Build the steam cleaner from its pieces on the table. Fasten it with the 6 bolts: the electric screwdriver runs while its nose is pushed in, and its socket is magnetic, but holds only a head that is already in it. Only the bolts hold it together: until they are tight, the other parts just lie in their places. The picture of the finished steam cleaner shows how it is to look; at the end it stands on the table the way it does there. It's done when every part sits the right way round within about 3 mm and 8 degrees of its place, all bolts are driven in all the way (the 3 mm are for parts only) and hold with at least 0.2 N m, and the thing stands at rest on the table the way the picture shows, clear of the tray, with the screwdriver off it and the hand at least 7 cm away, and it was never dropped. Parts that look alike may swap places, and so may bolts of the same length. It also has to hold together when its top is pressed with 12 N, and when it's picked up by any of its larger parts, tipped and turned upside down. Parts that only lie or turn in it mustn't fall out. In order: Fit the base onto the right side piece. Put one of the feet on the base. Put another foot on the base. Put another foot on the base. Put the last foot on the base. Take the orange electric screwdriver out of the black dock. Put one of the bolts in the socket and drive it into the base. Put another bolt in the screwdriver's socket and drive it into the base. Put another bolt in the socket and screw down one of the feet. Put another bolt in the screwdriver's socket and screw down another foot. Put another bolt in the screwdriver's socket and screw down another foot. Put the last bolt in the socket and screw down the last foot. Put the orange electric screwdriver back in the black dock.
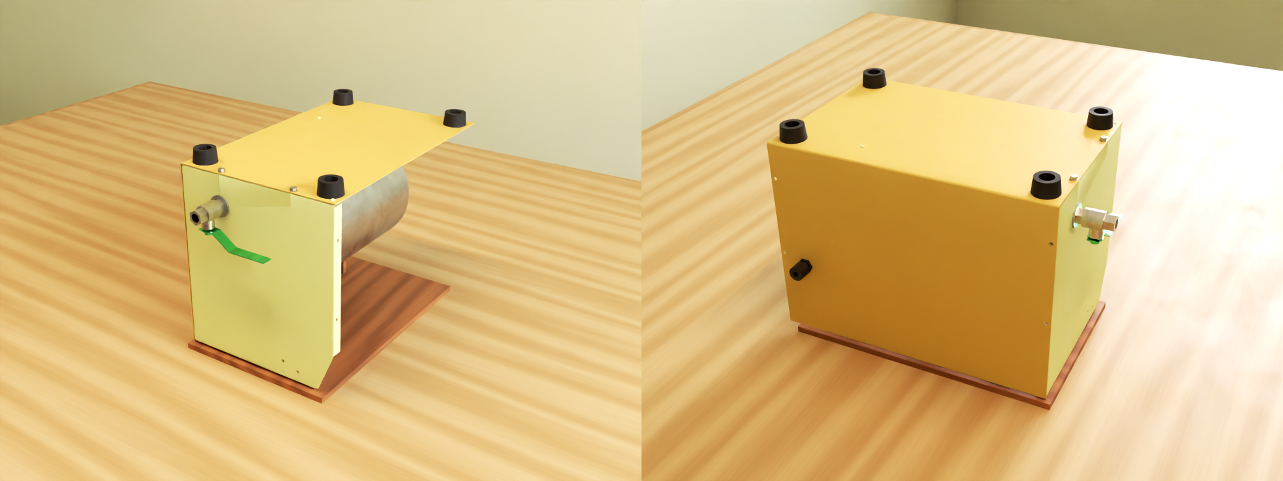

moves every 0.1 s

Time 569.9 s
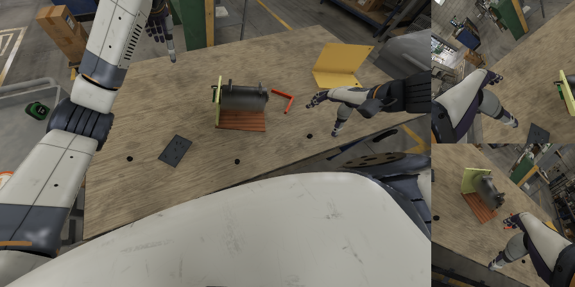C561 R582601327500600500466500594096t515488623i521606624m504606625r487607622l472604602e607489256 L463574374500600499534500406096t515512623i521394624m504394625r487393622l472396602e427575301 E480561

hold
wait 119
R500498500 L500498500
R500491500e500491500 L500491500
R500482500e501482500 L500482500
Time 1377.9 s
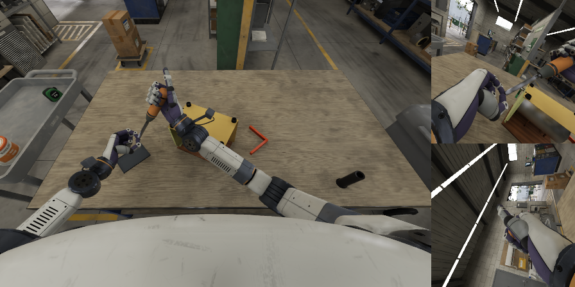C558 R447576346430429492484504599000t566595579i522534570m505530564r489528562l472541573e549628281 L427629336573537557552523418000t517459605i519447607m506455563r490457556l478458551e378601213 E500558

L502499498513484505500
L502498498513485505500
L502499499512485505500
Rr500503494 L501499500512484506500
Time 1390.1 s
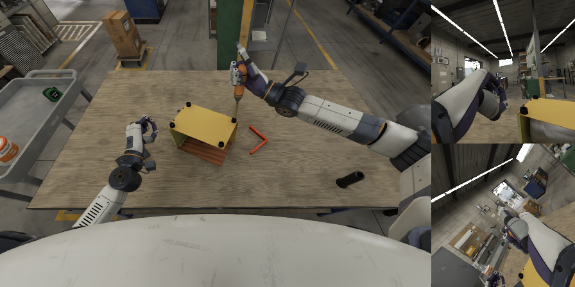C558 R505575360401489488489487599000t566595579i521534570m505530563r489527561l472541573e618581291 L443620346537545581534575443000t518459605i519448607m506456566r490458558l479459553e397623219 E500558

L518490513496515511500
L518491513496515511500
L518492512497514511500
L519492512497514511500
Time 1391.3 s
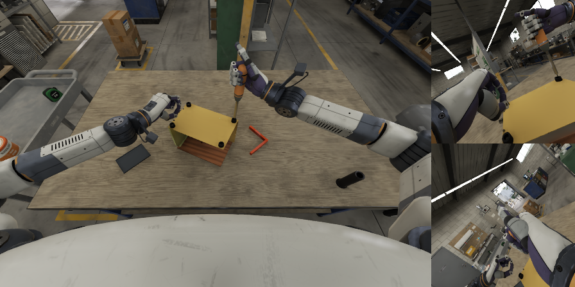C558 R505575360401489488489487599000t566595579i521534570m505530563r489527561l472541573e618581291 L465614360548572549468567433000t518459605i519448607m506456566r490458558l479459553e370586268 E500558

L515499509498510508500
L515498510498511509500
L517499512497512509500
L518499512497513510500
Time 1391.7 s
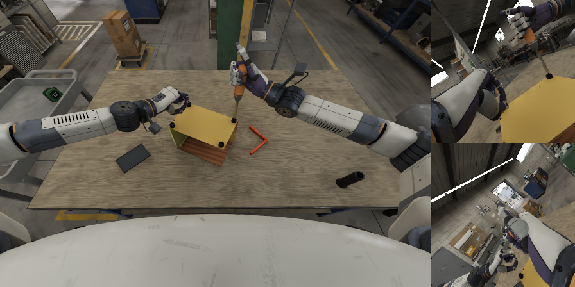C558 R505575360401489488489487599000t566595579i521534570m505530563r489527561l472541573e618581291 L472614364546580539449559438000t518459605i519448607m506456566r490458558l479459553e372570283 E500558

L520500512496514511500
L520500512497514512500
L520501513497514512500
L520502513497514511500
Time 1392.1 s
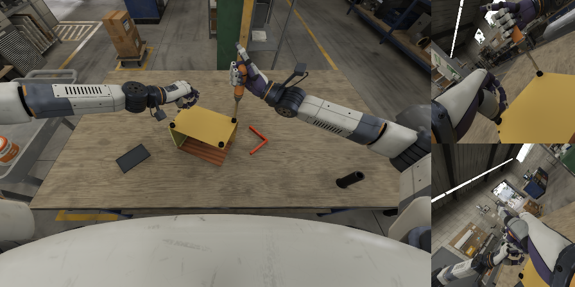C558 R505575360401489488489487599000t566595579i521534570m505530563r489527561l472541573e618581291 L479615369539588527429547447000t518459605i519448607m506456566r490458558l479459553e381553297 E500558

L520503513496514511500
L521504513497514511500e534482527
L522504512497514511500
L522506512497514511500e534497523
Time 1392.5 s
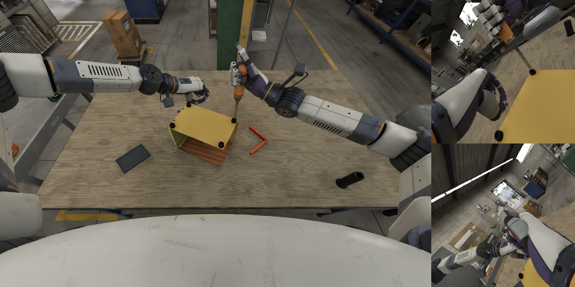C558 R505575360401489488489487599000t566595579i521534570m505530563r489527561l472541573e618581291 L487618373529594516414533461000t518459605i519448607m506456566r490458558l479459553e395545308 E500558

L521506512497514511500e534502521
L521507513497514511500e536508520
L522506513497514511500e538510519
R500499500 L522506513497514511500e539513518
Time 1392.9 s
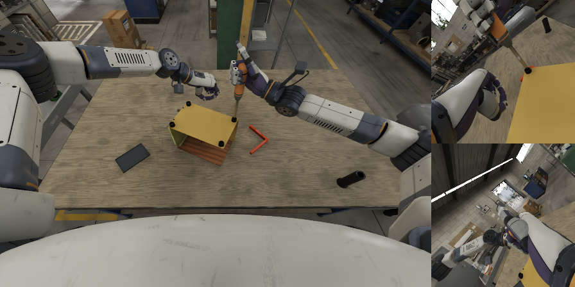C558 R505574360401489488489487599000t566595579i521534570m505530563r489527561l472541573e618581291 L495619378517598507404518478000t518459605i519448607m506456566r490458558l479459553e409546316 E500558

Re499499500 L521506512497513511500
L518508509498512510500e538516513
L516508508498510508500
R500497500501500500500 L513505508499508506500
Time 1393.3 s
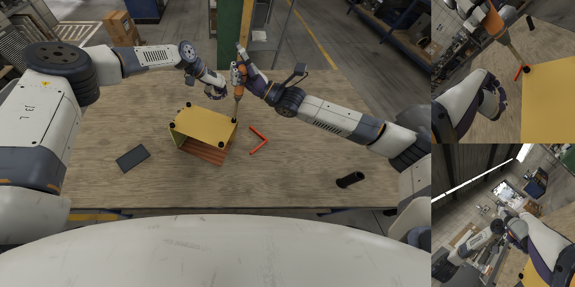C558 R505575360401489488489487599000t566595579i521534570m505530563r489527561l472541573e618582291 L502623382505600501400505493000t518459605i519448607m506456566r490458558l479459553e424553322 E500558

L510506506499507505500e527511505
Re500500501 L508504504499506505500
L505502502e514508502
L502499501500501501500
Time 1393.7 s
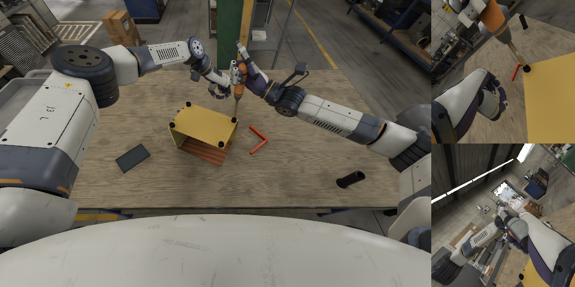C558 R505574360401489488489487599000t566595579i521534570m505530563r489527561l472541573e618581291 L504624384500600500400500499000t518459605i519448607m506456566r490458558l479459553e433555324 E500558

hold
hold
hold
hold
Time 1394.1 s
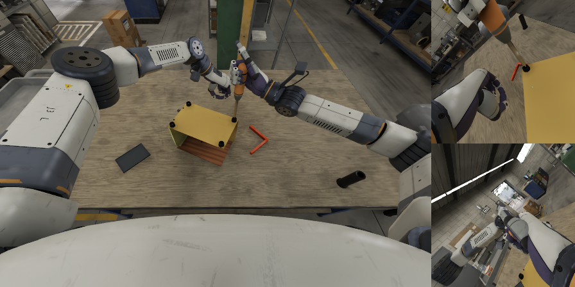C558 R505574360401489488489487599000t566595579i521534570m505530563r489527561l472541573e618582291 L504624384500600500400500499000t518459605i519448607m506456566r490458558l479459553e434556324 E500558

hold
hold
hold
hold
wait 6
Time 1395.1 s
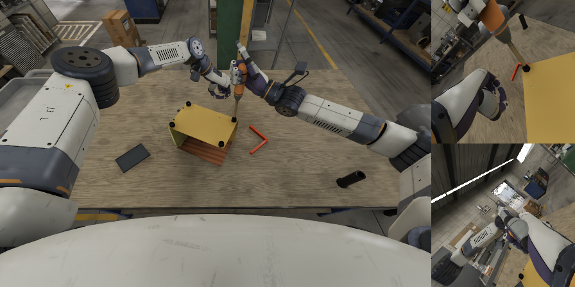C558 R505574360401489488489487599000t566595579i521534570m505530563r489527561l472541573e618581291 L504624384500600500400500499000t518459605i519448607m506456566r490458558l479459553e433556324 E500558

hold
R500499500
R501499501
R501500501
R501501500
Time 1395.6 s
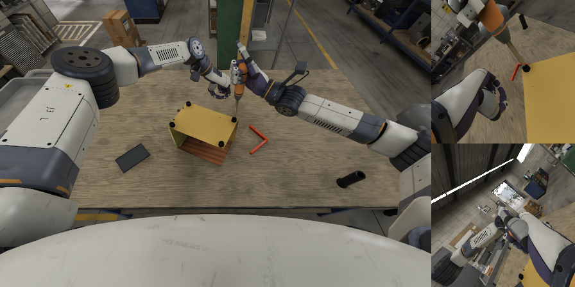C558 R505574360401489488489487599000t566595579i521534570m505530563r489527561l472541573e618581291 L504624384500600500400500499000t518459605i519448607m506456566r490458558l479459553e433556324 E500558

R500502499
R500504499
R500504499
R500504499
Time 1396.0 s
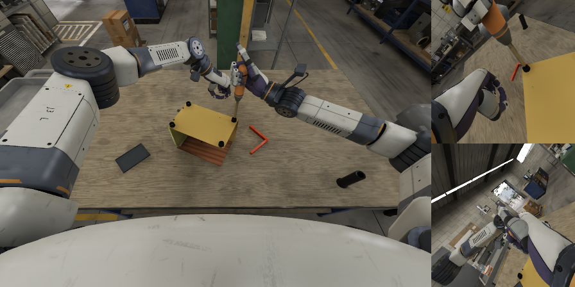C558 R505575360401489488489487599000t566595579i521534570m505530563r489527561l472541573e618582291 L504624384500600500400500499000t518459605i519448607m506456566r490458558l479459553e433556324 E500558

R500503499
hold
R500501500
R500501500
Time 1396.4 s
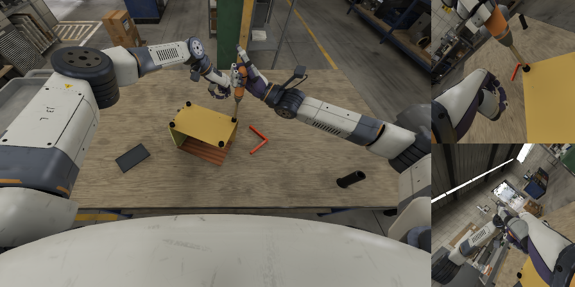C558 R505577360401489488489487599000t566595579i521534570m505530563r489527561l472541573e618582290 L504624384500600500400500499000t518459605i519448607m506456566r490458558l479459553e433556324 E500558

R500501500
R500499500
hold
hold
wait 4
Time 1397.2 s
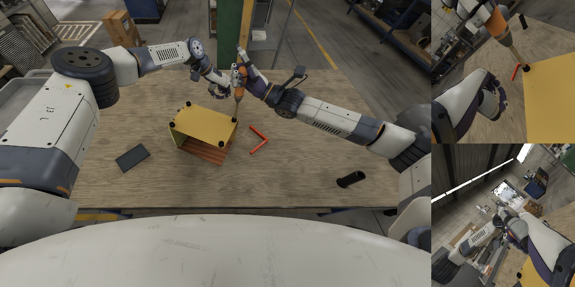C558 R506577360401489488489487599000t566595579i521534570m505529563r489527561l472541573e618582291 L504624384500600500400500499000t518459605i519448607m506456566r490458558l479459553e433556324 E500558

hold
hold
R499498500
hold
hold
R500499499
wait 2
R500499500
hold
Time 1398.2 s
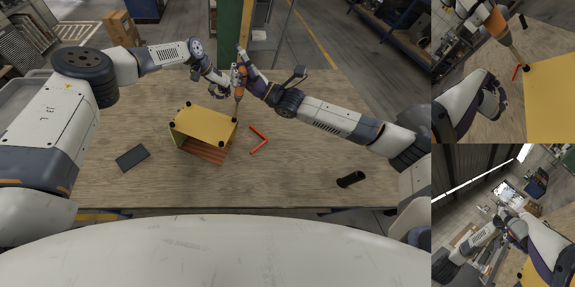C558 R505576360401489488489487599000t566595579i521534570m505529563r489527561l472541573e618582291 L504624384500600500400500499000t518459605i519448607m506456566r490458558l479459553e433556324 E500558

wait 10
R499499499
hold
R499500499
hold
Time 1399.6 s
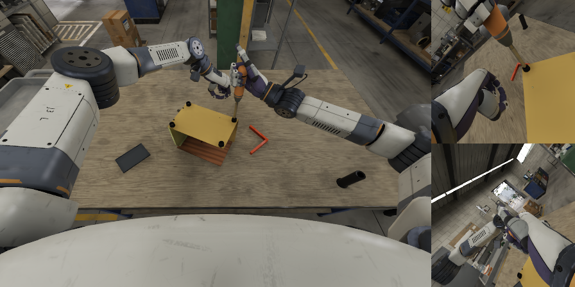C558 R505576360401489488489487599000t566595579i521534570m505529563r489527561l472541573e618582291 L504624384500600500400500499000t518459605i519448607m506456566r490458558l479459553e433556324 E500558

R500501499
hold
R500501500
hold
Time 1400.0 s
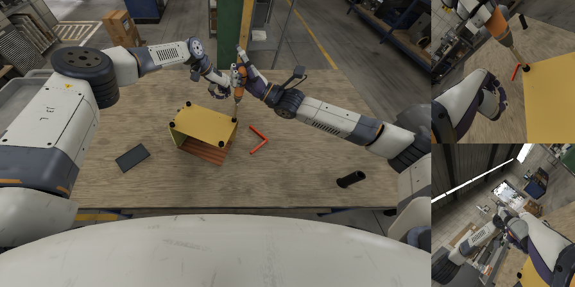C558 R505577360401489488489487599000t566595579i521534570m505529563r489527561l472541573e618582291 L504624384500600500400500499000t518459605i519448607m506456566r490458558l479459553e433556324 E500558

hold
R499501499
hold
R500501499
R500500500
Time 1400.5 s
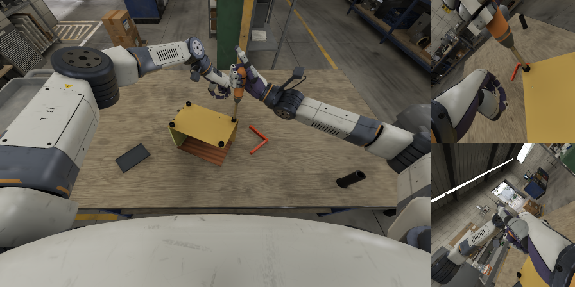C558 R505577360401489488489487599000t566595579i521534570m505529563r489527561l472541573e618583291 L504624384500600500400500499000t518459605i519448607m506456566r490458558l479459553e433556324 E500558

R500501500
R500501499
R500501499
R500501499
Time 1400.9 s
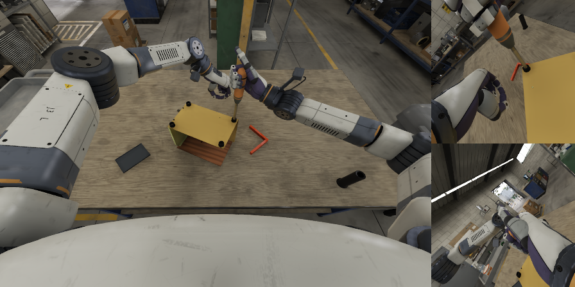C558 R505578360401489488489487599000t566595579i521534570m505529563r489527561l472541573e618583290 L504624384500600500400500499000t518459605i519448607m506456566r490458558l479459553e433556324 E500558

R500501500
R500501500
R500501500
R500499500
hold
R500499500
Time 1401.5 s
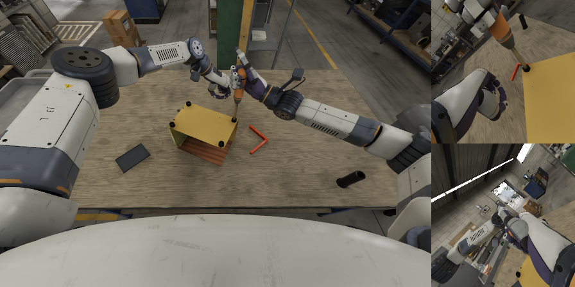C558 R505578360401489488489487599000t566595579i521534570m505529563r489527561l472541573e618583291 L504624384500600500400500499000t518459605i519448607m506456566r490458558l479459553e433556324 E500558

hold
hold
hold
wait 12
R500500501
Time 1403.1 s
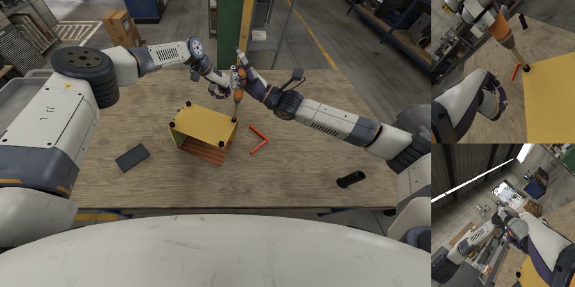C558 R505578360401489488489487599000t566595579i521534570m505529563r489527561l472541573e618583290 L504624384500600500400500499000t518459605i519448607m506456566r490458558l479459553e433556324 E500558

hold
R500500499
R500500498
R500501497
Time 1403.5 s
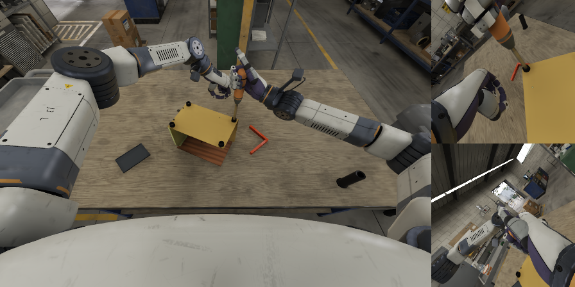C558 R505579360401489488489487599000t566595579i521534570m505529563r489527561l472541573e618583290 L504624384500600500400500499000t518459605i519448607m506456566r490458558l479459553e433556324 E500558

R499501498i500501495
R498501499
R498500501
R500500502
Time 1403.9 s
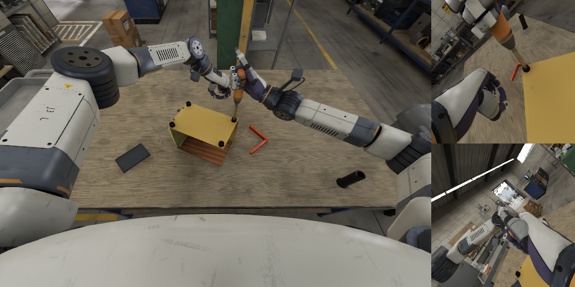C558 R505579360401490488489486598000t566595579i521534569m505529563r489527561l472541573e617583291 L504624384500600500400500499000t518459605i519448607m506456566r490458558l479459553e433556324 E500558

R502500502
R503499502
R503499501
R502500499
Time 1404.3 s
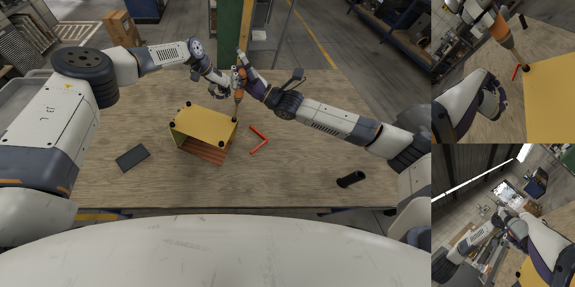C558 R506579360401489488489487599000t566595579i521534569m505529563r489527561l472541573e618583291 L504624384500600500400500499000t518459605i519448607m506456566r490458558l479459553e433556324 E500558

R500500498
R498500499
R497499501l500499497
R497499502
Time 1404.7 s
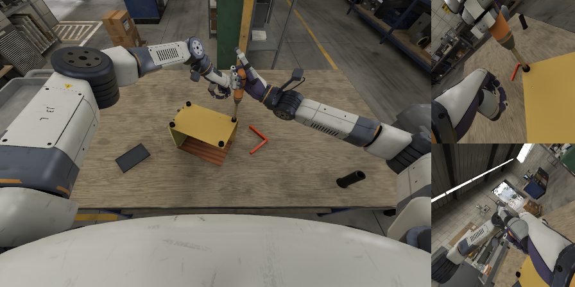C558 R505579360401489488489487599000t566595579i521534569m505529563r489527561l472541573e617583291 L504624384500600500400500499000t518459605i519448607m506456566r490458558l479459553e433556324 E500558

hold
R499500500
R500499498
R501499498
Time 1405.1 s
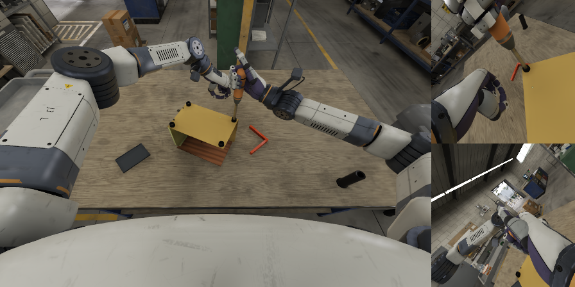C558 R505579360401489488489487599000t566595579i521534569m505529563r489527561l472540572e617583291 L504624384500600500400500499000t518459605i519448607m506456566r490458558l479459553e433556324 E500558

R503500499
R503500500
hold
R500500500
R499500500
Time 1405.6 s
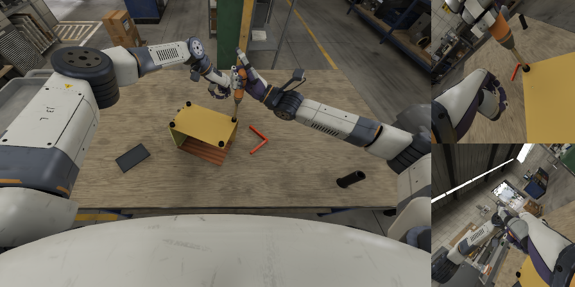C558 R505579360401489488489487599000t566595579i521534569m505529563r489527561l472540573e618583290 L504624384500600500400500499000t518459605i519448607m506456566r490458558l479459553e433556324 E500558

hold
R499500500
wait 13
R500501500
R500503500
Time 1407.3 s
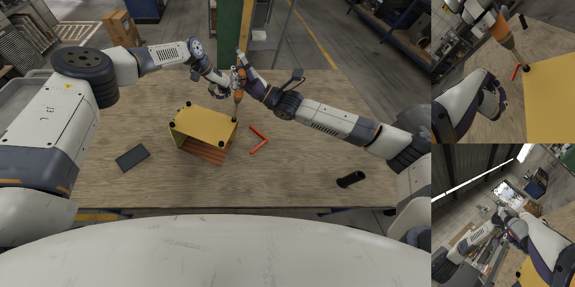C558 R505579360401489488489487599000t566595579i521534569m505529563r489527561l472540573e618583291 L504624384500600500400500499000t518459605i519448607m506456566r490458558l479459553e433556324 E500558

R500504500
hold
R500504501
R500504501
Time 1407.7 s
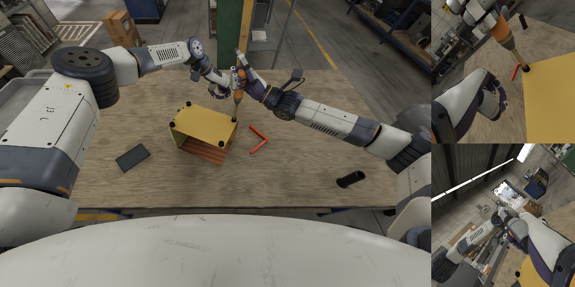C558 R505579360401489488489486598000t566595579i521534569m505529563r489527561l472540573e618583291 L504624384500600500400500499000t518459605i519448607m506456566r490458558l479459553e433556324 E500558

R501505501
hold
R501504501
R501504501499500501500
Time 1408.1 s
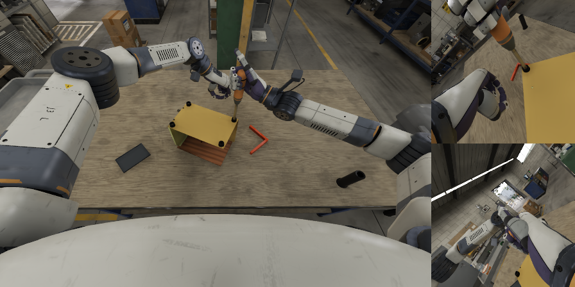C558 R505579360401490488489486598000t566595579i521534569m505529563r489527561l472540573e618583291 L504623384500600500400500499000t518459605i519448607m506456566r490458558l479459553e433556324 E500558

hold
R501505501
hold
hold
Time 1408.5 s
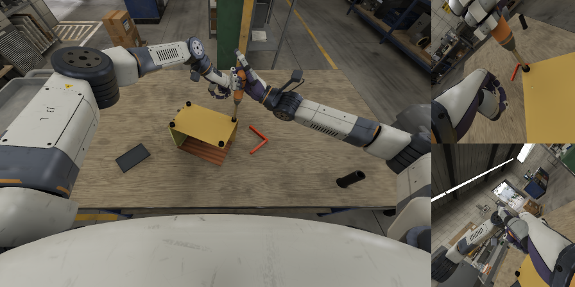C558 R505580360401489487489486598000t566595579i521534569m505529563r489527561l472540573e618583291 L504623384500600500400500499000t518459605i519448607m506456566r490458558l479459553e433556324 E500558

hold
hold
R500505501
hold
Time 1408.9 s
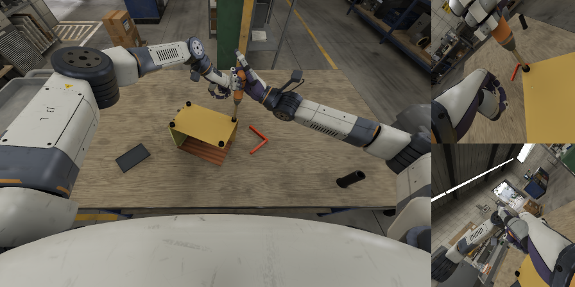C558 R505580360401489487489486598000t566595579i521534569m505529563r489527561l472540573e617583291 L504623384500600500400500499000t518459605i519448607m506456566r490458558l479459553e433556324 E500558

hold
hold
hold
hold
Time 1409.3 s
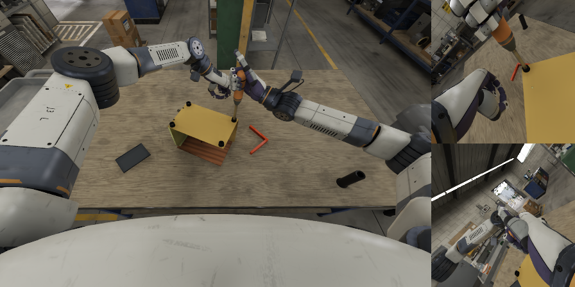C558 R505580360401490487489486598000t566595579i521534569m505529563r489527561l472540573e617583291 L504623384500600500400500499000t518459605i519448607m506456566r490458558l479459553e433556324 E500558

R501504501
hold
R501505501
hold
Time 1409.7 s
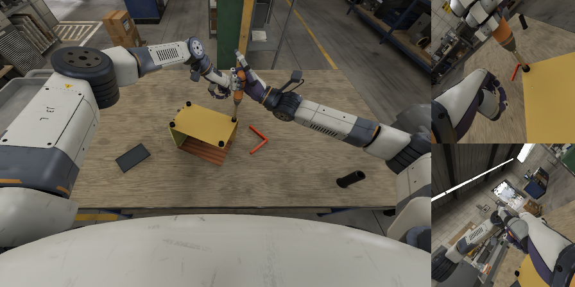C558 R505580360401490487489486598000t566595579i521534569m505529563r489527561l472540573e617583291 L504623384500600500400500499000t518459605i519448607m506456566r490458558l479459553e433556324 E500558

hold
hold
hold
hold
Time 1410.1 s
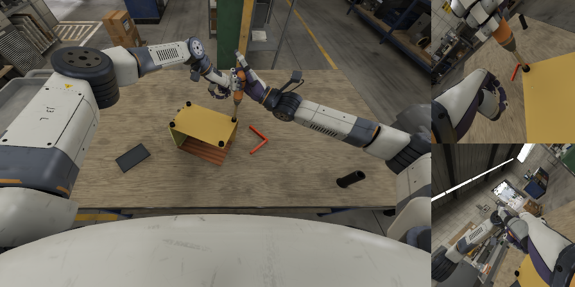C558 R505580360401490487489486598000t566595579i521534569m505529563r489527561l472540573e617583291 L504623384500600500400500499000t518459605i519448607m506456566r490458558l479459553e433556324 E500558

hold
R501505501
hold
hold
